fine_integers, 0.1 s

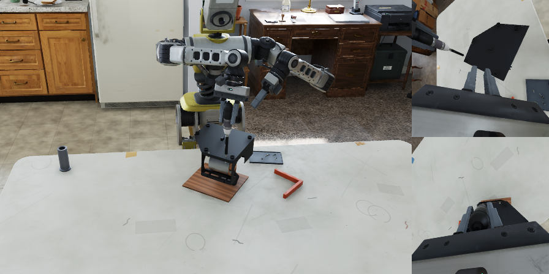R 593 -64 352, 28 -17 -95, -53 -85 -1, 30. L 447 74 334, 27 -64 -72, -75 33 -57, 17. Base. Camera 1886 -377 1037, -85 16 -49, 17 99 3
59304,-6446,35197,28966,-8405,4871,3014,44715,7373,33438,13526,-25009,11419,1737,0,0,0

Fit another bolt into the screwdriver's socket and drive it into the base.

59229,-6397,35349,28973,-8389,4892,0,42785,9892,28976,9210,-28961,9794,1737,3,0,0
